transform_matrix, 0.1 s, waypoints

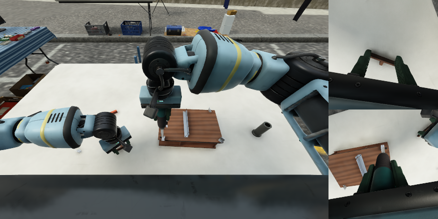R 390 9 274, -1 -1 -100, 0 100 -1, 32. L 360 198 58, 0 0 -100, -64 77 0, 51. Base. Camera 155 0 610, 62 0 -78, 0 -100 0
right matrix: -1.000 0.001 -0.005 0.390 0.001 1.000 -0.005 0.009 0.005 -0.005 -1.000 0.274; gripper: 0.032
left matrix: -0.767 -0.642 0.002 0.360 -0.642 0.767 -0.005 0.198 0.002 -0.005 -1.000 0.058; gripper: 0.051
base: 0.000 0.000 0.000

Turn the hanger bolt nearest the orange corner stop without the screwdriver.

right matrix: -1.000 0.000 -0.005 0.391 0.001 1.000 -0.014 0.005 0.005 -0.014 -1.000 0.283; gripper: 0.000
left matrix: -0.767 -0.642 0.002 0.360 -0.642 0.767 -0.005 0.198 0.002 -0.005 -1.000 0.066; gripper: 0.013
base: 0.000 0.000 0.001
